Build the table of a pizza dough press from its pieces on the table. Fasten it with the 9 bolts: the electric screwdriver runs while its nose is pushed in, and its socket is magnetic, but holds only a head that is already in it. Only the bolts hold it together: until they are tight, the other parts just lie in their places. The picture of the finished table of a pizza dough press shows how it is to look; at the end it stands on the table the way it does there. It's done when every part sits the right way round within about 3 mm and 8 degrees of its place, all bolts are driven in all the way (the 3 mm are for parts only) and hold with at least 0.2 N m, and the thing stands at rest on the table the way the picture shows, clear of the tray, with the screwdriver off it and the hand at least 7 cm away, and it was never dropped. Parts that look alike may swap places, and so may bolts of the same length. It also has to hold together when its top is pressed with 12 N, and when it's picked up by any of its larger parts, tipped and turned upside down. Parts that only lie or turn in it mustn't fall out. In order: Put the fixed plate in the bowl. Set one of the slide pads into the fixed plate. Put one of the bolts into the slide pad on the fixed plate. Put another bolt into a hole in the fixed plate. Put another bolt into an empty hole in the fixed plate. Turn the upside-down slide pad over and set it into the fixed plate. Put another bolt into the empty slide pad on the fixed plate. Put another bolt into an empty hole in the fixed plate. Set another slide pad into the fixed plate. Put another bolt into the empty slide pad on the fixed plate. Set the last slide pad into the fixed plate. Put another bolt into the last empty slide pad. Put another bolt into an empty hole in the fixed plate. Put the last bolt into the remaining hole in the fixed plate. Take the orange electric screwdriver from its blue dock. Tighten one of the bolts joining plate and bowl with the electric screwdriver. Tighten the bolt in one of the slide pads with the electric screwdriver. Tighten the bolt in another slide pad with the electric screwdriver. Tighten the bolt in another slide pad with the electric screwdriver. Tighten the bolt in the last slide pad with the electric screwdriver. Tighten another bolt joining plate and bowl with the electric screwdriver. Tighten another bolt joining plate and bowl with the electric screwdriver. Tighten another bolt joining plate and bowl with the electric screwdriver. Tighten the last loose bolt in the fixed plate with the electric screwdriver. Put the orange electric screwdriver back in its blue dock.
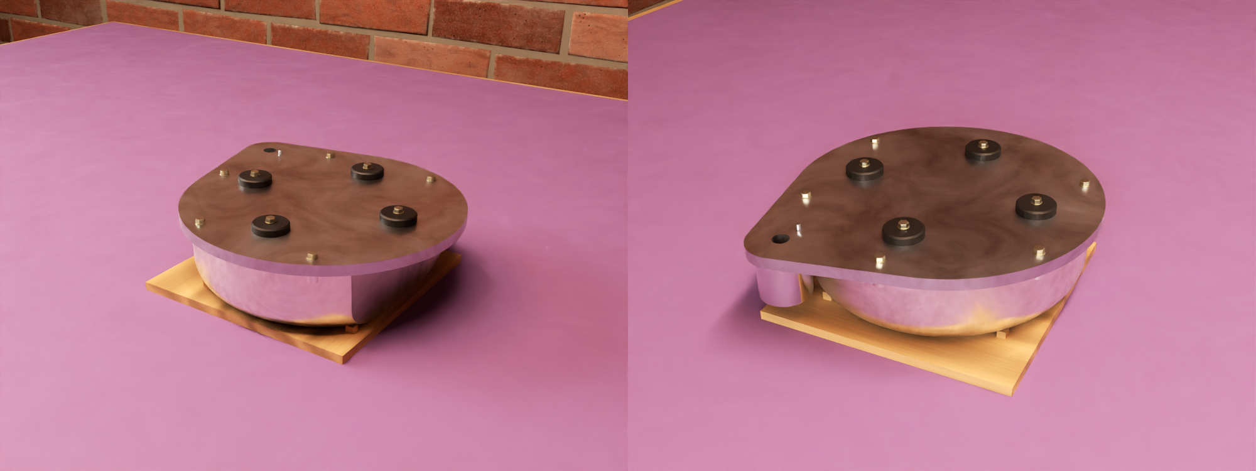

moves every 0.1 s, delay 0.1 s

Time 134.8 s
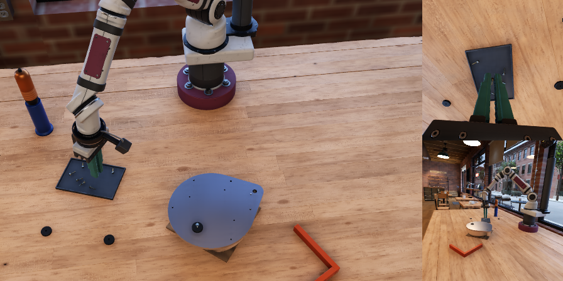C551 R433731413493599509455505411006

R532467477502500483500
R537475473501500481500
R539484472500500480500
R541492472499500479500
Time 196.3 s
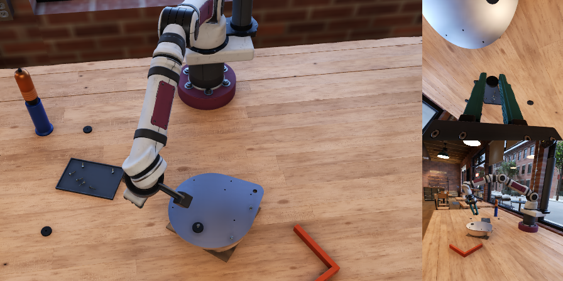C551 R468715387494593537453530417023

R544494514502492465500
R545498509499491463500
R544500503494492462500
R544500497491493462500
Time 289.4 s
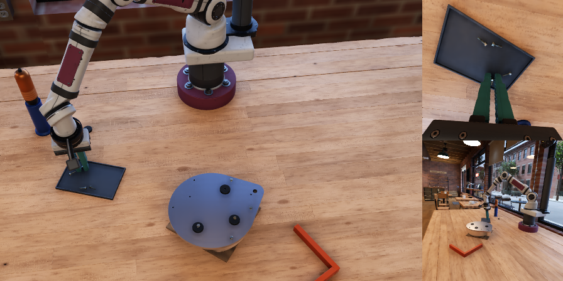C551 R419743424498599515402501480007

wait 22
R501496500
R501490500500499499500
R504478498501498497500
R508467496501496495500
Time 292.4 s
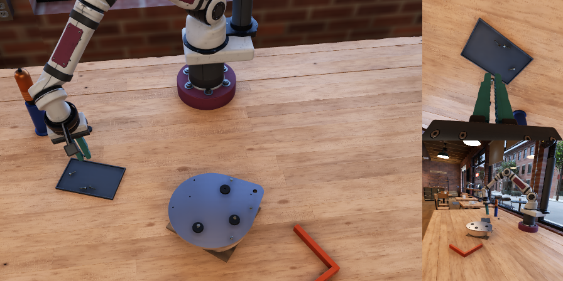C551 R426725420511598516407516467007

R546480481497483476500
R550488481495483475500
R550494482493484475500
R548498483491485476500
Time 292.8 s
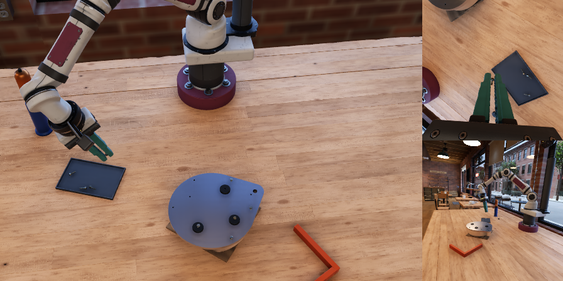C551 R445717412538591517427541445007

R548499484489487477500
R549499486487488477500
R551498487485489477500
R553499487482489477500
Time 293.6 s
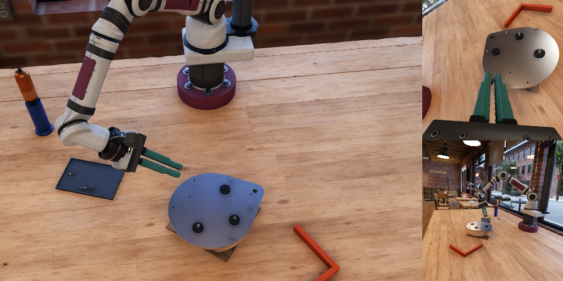C551 R488716401583556503479535409007

R545505494475499482500
R539507495476500485500
R527507497482501489500
R516507498489501493500
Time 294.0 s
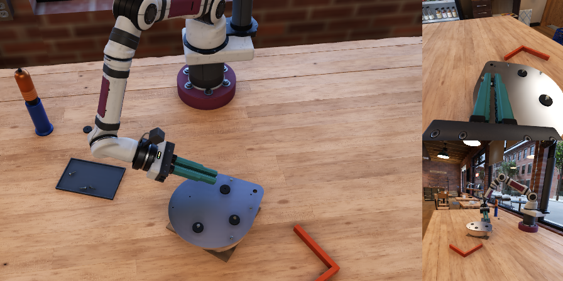C551 R504718399593536490486509401007

R507505500
hold
hold
hold
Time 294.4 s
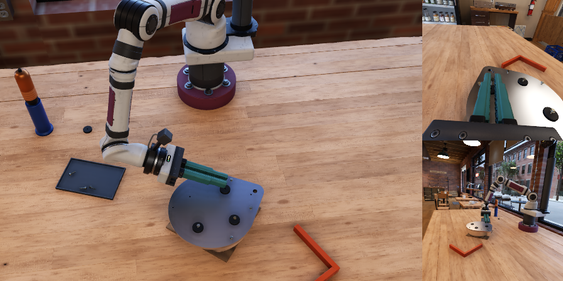C551 R508720399595529486486500401007

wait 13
R501502499
R501504499
R501505500
R500504501
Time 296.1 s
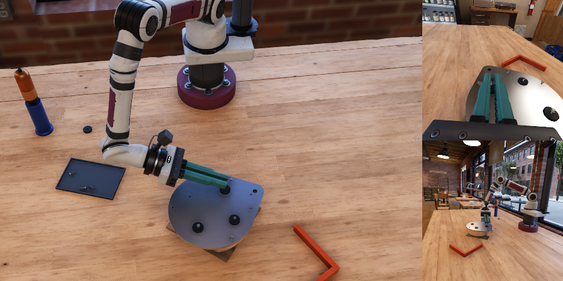C551 R508721398595529486486500401007

R500503501
R500502500
hold
hold
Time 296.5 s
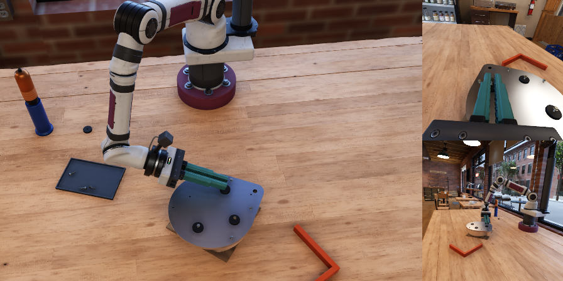C551 R508722398595529486486500401007

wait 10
R499501500501500501500
R499502500
R499502500501500501500
R500502500
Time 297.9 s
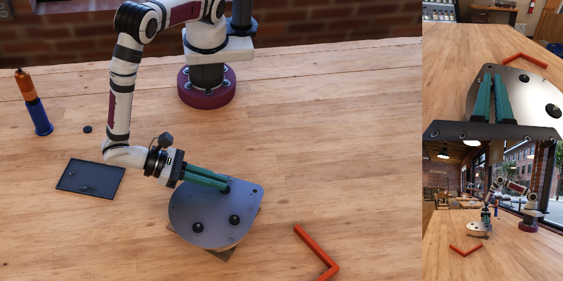C551 R508723398594531487486501401007

R500502500
hold
R500503501
hold
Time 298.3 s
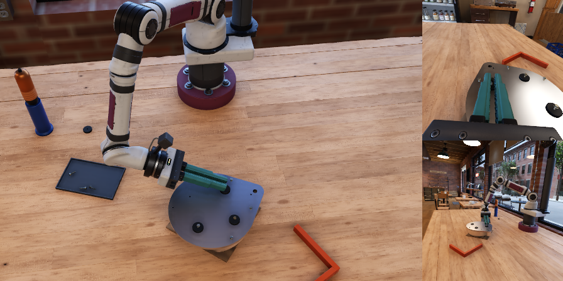C551 R508723398594531487486501401007

hold
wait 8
R500501500
R500500500
R500498500
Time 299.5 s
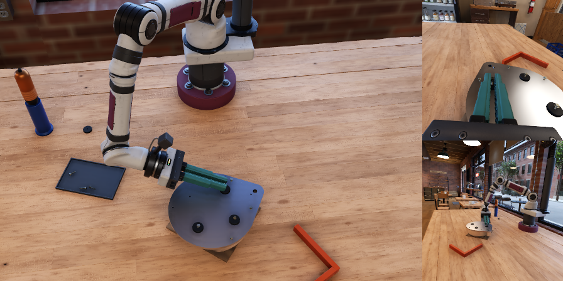C551 R508723399594531487486501401007

R500495500
R500493500
R501494500
R500496500
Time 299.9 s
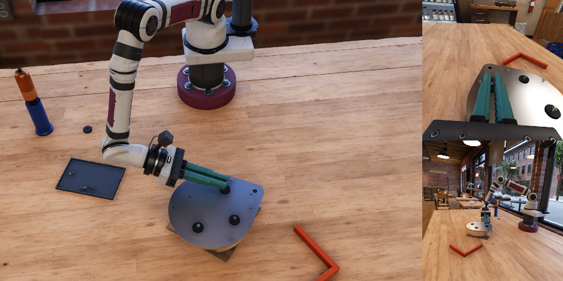C551 R508721399594531487485501401007

R500498500
hold
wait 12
R500501500
R500503500
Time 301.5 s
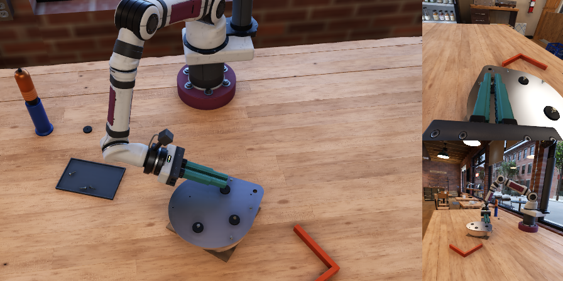C551 R508721399594531487486501401007

R500504500
R499504500
R499503500
R500502500
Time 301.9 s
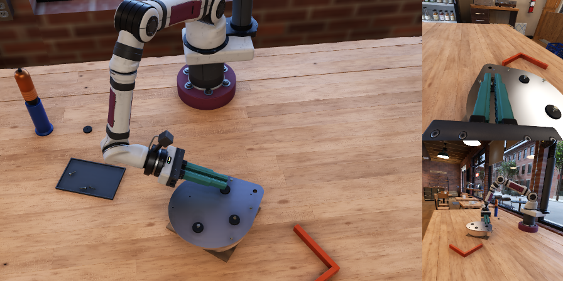C551 R508722399594531487486501401007

hold
R500501500
hold
hold
hold
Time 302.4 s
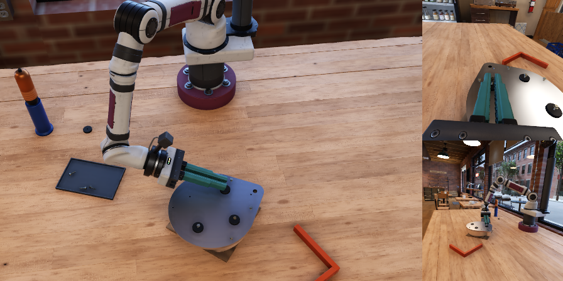C551 R508723399594531487486501401007

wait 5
R500500500500500498500
R500500500500500496500
R500501500500500496500
hold
R500502500
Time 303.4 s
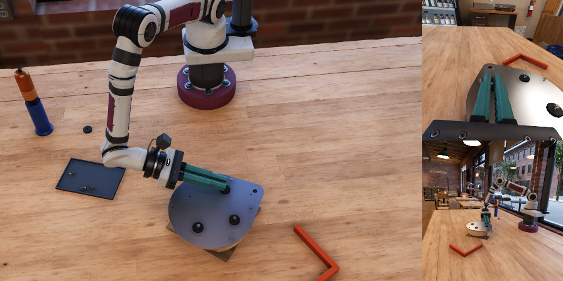C551 R508723399595527487486502401007

hold
R500502500
R500502500
hold
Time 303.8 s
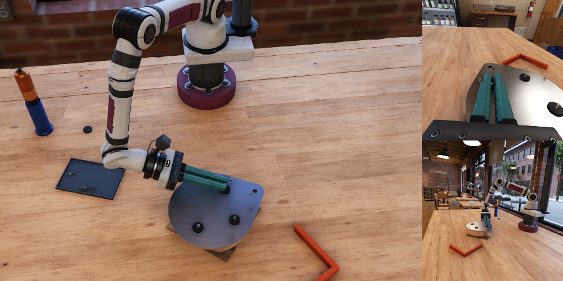C551 R508724399595527487486502401007

hold
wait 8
R500500500500500501500
R500500500500500503500
R501500500500500504500
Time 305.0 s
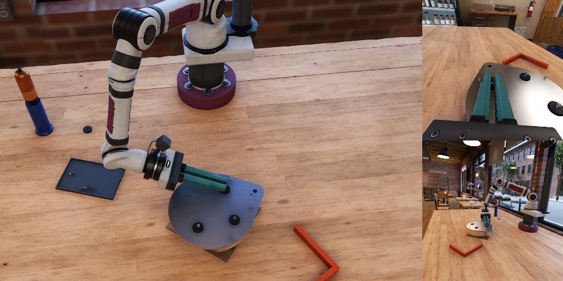C551 R508724399595528487486502401007

hold
R500500500500500501500
hold
hold
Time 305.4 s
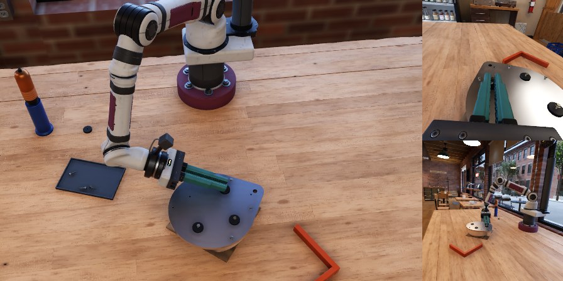C551 R508724399594531487486501401007

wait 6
R500501500501500498500
R500502500501500497500
R500503500
R500503501500500499500
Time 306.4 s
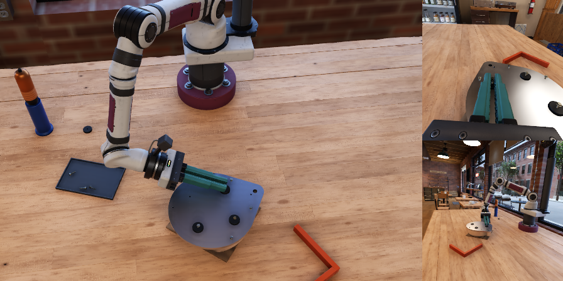C551 R508725399595529487486503401007

R500502501
hold
R500501500
hold
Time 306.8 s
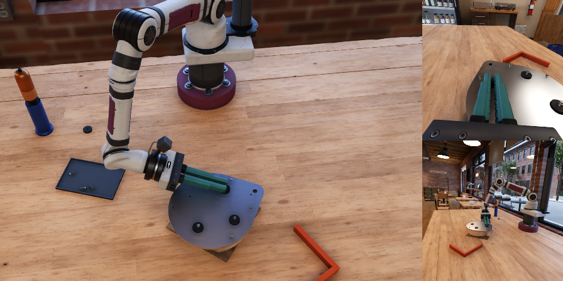C551 R508725399595528487486503401007

hold
hold
hold
hold
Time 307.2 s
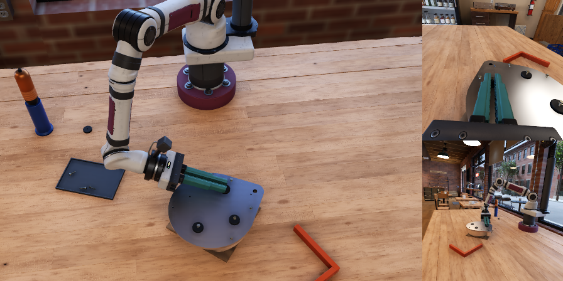C551 R508725399595528487486503401007

hold
hold
hold
hold
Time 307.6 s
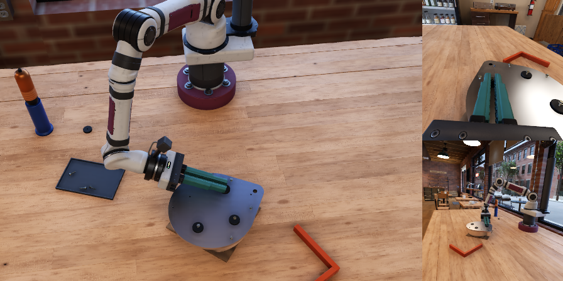C551 R508725399595528487486503401007

R500499500
hold
hold
R500499499
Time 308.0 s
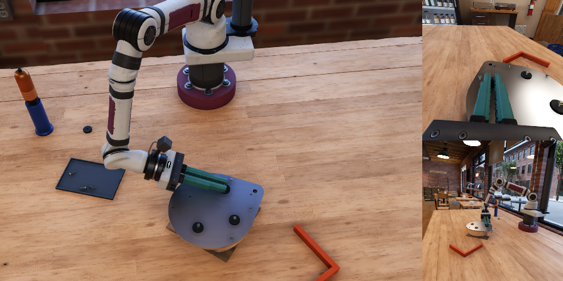C551 R508725399595528487486503401007

hold
hold
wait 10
R500501500
hold
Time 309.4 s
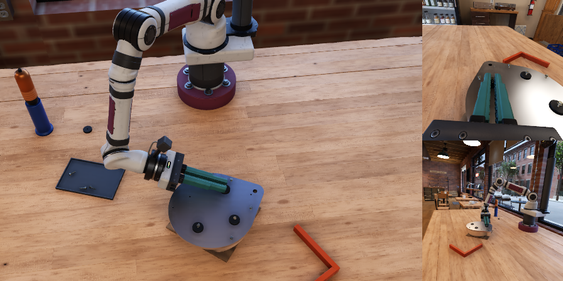C551 R508725399595528487486503401007

R500501500
hold
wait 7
R500500500500500500505
hold
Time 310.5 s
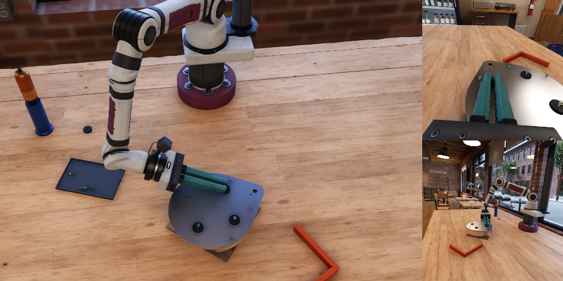C551 R508725399595528487486503401007

hold
hold
hold
hold
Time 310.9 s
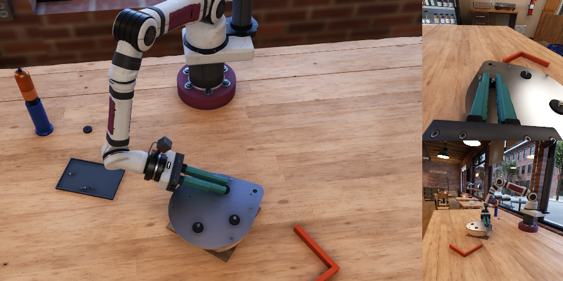C551 R508725399595528487486503401012

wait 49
R500498500
R500493500
R497488501500500501500
R493485503499499503500
R483487505499497508529
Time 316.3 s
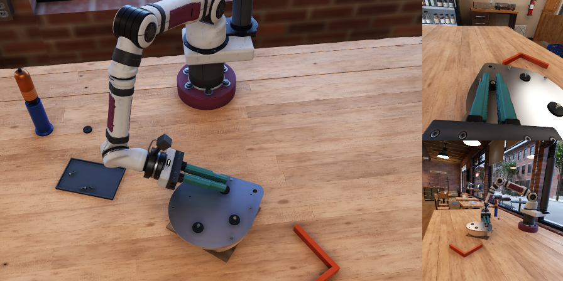C551 R507722399595529487486502401012

R468492508498496514500
R457496511497495517500
R453499513497494518500
R451500515497494518500
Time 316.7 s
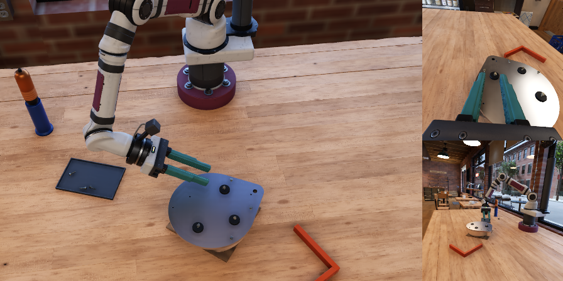C551 R493719403588547491491497400040

R449500518497494518500
R448500521498494518500
R449500522498494518500
R451501523498494517500
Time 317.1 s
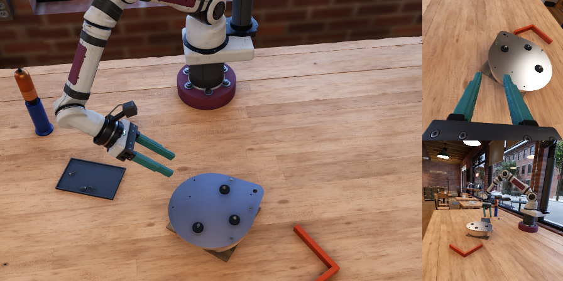C551 R472718411574567494500491400041

R454503524499494517500
R455505526499494517500
R455506529499494517500
R455507532499494517500
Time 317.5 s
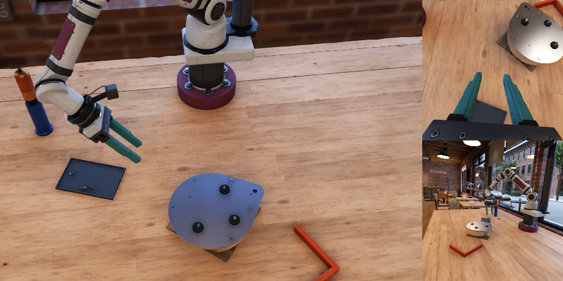C551 R455720420559581497509490401041

R456508534499493517500
R458509535499493517500
R461509535499493517500
R464512536500493518500
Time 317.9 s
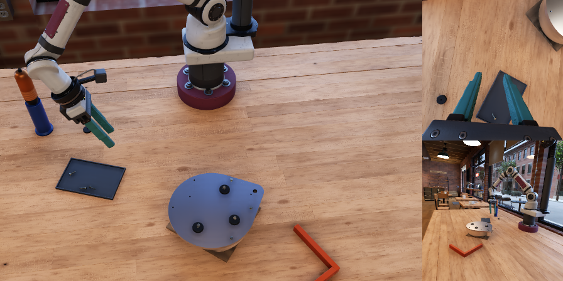C551 R437723434539592499520490402041

R465515538500493519500
R468518538500493518500
R473522535500492516500
R480522527500493514500
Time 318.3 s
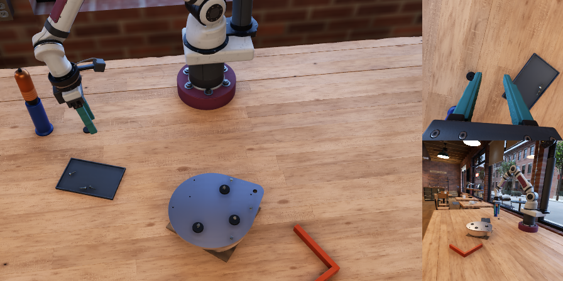C551 R423729449515599499531495405041

R487519518501496510500
R493513510501498506500
hold
R499502501
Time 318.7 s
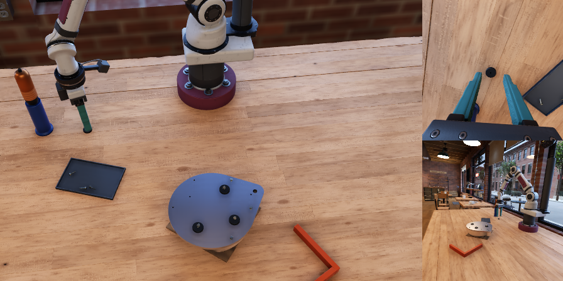C551 R417737458501600500538500407041

hold
hold
hold
hold
hold
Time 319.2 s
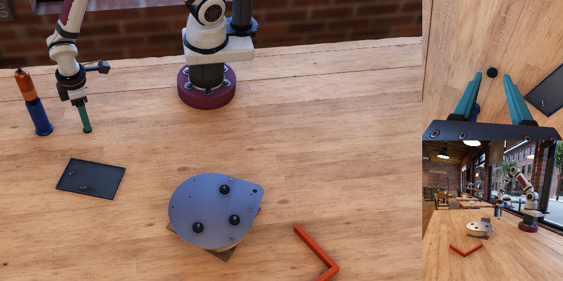C551 R417737458500600500538500407041

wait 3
R500501500500500500496
R499505500
R498509500
R498511500500500500506
R500511500
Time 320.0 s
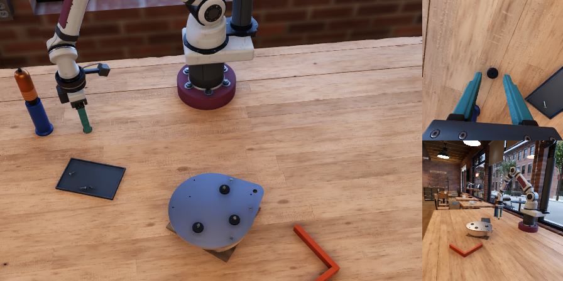C551 R416740458500600500538500407041

R500510500
R501508500
R500504500
R500502500
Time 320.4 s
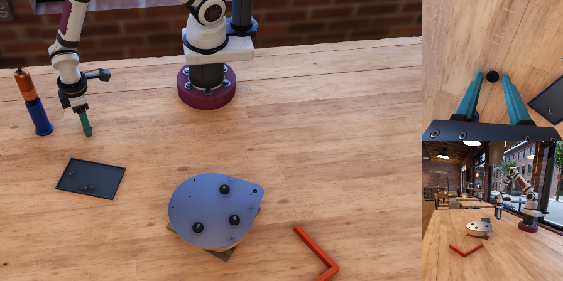C551 R416744458500600500538500407037

hold
hold
R500500500500500500464
hold
hold
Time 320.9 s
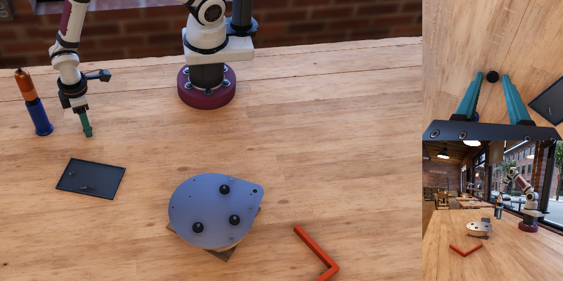C551 R416744458500600500538500407031

hold
hold
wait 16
R500498500
R501492500
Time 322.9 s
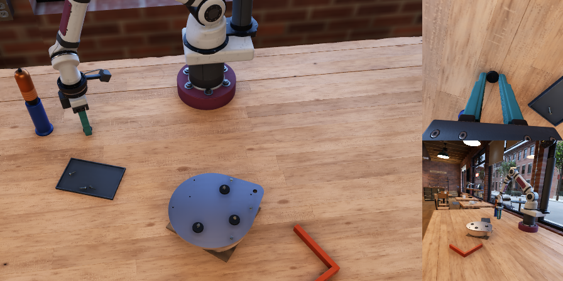C551 R416744458500600500538500407023

R502483498500499500500
R505471493500496500500
R510463487500493500500
R517461479500490499500
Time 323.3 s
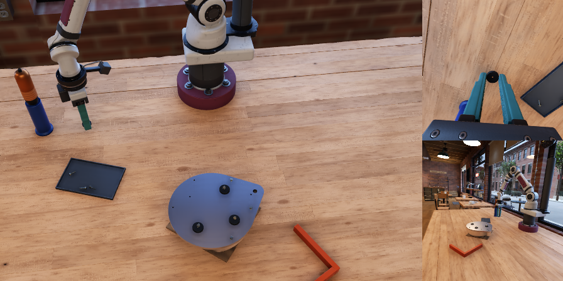C551 R418733455499600500543501410023

R522466472500487499500
R526474467500485499500
R530483464500485499500
R534490461500484499500
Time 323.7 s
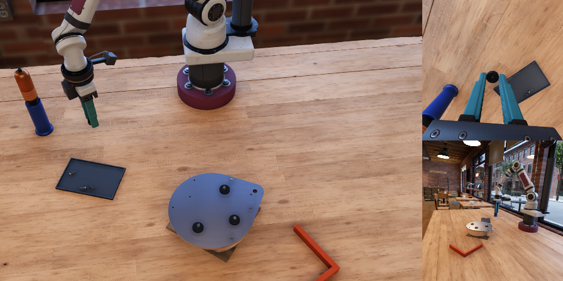C551 R429721442499600501560502420023

R537495459499484499500
R539498459499484499500
R540500459499484499500
R541501461499484498500
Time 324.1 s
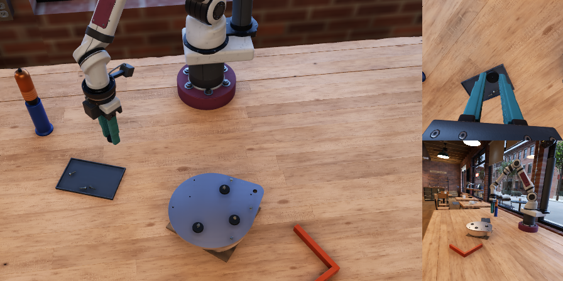C551 R442720427498600502574502433023

R542500462499484498500
R544500464499484499500
R545500466499484499500
R544500468499485498500
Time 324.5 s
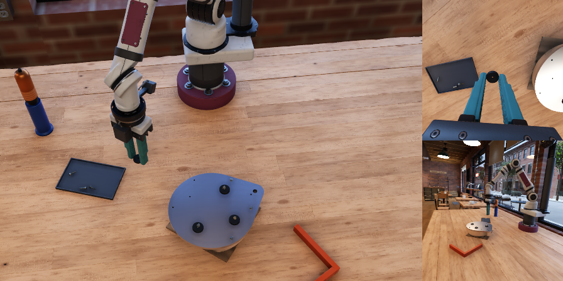C551 R460720412498600502588502452023

R544501469499485498500
R545504471499483499500
R543508473499483499500
R536512478499486499500
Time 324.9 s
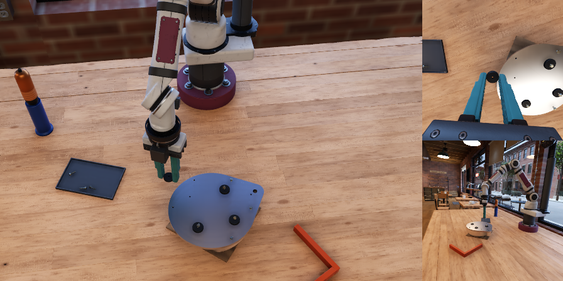C551 R480721399498600501597502476023

R526515484499489499500
R515514491
R506510497499497499500
R501505499499499499500
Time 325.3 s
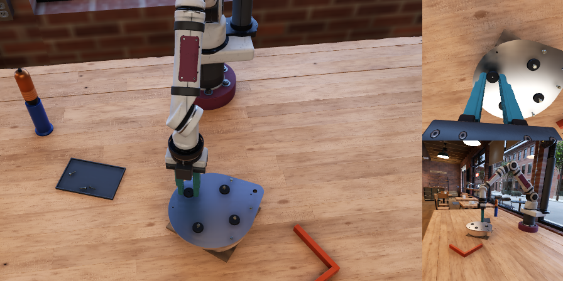C551 R487726394499600500599501486023

hold
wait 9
R501501500
R501502500
R501503500
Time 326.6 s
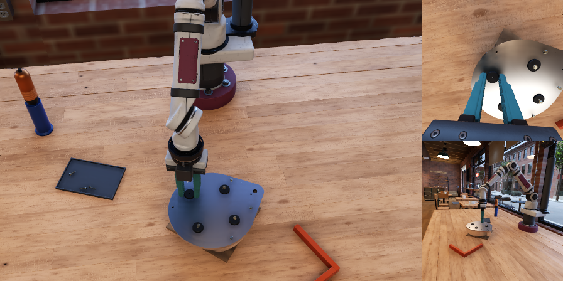C551 R487727394500600500599500486023

R500503500
R500502500
R500501500
R500501500
